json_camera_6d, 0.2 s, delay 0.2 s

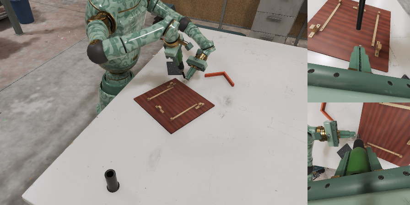R 119 -206 1036, 29 43 85, -38 87 -31, 36. L 191 -141 1220, -56 83 -7, -71 -43 56, 2. Base. Camera 792, 0 -74 -68
{"right": {"position": [0.119, -0.206, 1.036], "rotation": [0.880, 0.231, -0.416, -0.377, 0.871, -0.315], "gripper": 0.036}, "left": {"position": [0.191, -0.141, 1.220], "rotation": [-0.430, -0.364, -0.826, -0.710, -0.429, 0.558], "gripper": 0.002}, "base": [0.000, 0.000, 0.000]}

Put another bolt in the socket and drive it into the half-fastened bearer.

{"right": {"position": [0.118, -0.208, 1.033], "rotation": [0.879, 0.230, -0.417, -0.377, 0.872, -0.313], "gripper": 0.001}, "left": {"position": [0.186, -0.124, 1.218], "rotation": [-0.344, -0.354, -0.870, -0.751, -0.452, 0.481], "gripper": 0.000}, "base": [0.000, 0.000, 0.000]}
